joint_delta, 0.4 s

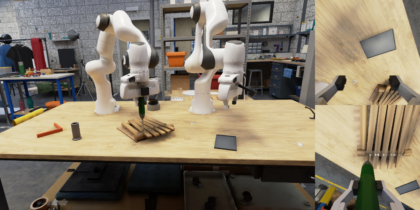R joints 70 22 -33 115 16 47 -13, 533 12 192, 1 0 -100, -65 76 -1, 29. L joints -19 1 9 143 0 36 -135, 520 440 180, -1 0 -100, 82 -57 0, 80. Camera 1460 198 436, -96 -11 -26, -10 99 -4

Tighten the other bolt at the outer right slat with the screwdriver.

R491495508498491505455471
